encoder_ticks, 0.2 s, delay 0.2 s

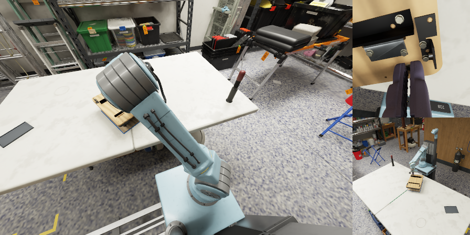R joints -50 35 -43 99 9 67 131, 534 187 108, 0 1 -100, 47 -88 -1, 4. Torso joints 378. Base. Camera 11 159 599, 59 -21 -78, -34 -94 0
1475,2446,1562,3171,2156,2815,3538,4,378,0,0,2048

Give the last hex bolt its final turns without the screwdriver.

1453,2463,1522,3175,2182,2823,3644,0,378,0,0,2048
